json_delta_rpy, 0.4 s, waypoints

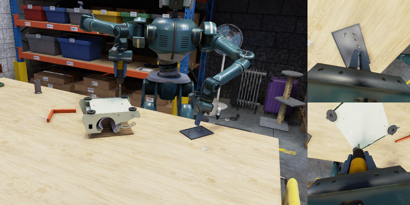R 426 -283 257, 0 0 -100, -1 -100 0, 35. L 502 121 49, 1 -22 -98, -100 -3 0, 7. Base. Camera 1680 -133 579, -94 2 -35, 0 100 6

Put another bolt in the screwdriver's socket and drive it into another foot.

{"right": {"position": {"x": 1.0, "y": 0.5, "z": 1.8}, "rotation": {"roll": 0.0, "pitch": -0.1, "yaw": 0.0}, "grip": 0.00}, "left": {"position": {"x": 7.2, "y": 39.4, "z": -13.6}, "rotation": {"roll": 12.7, "pitch": 0.8, "yaw": -0.7}, "grip": 0.08}}
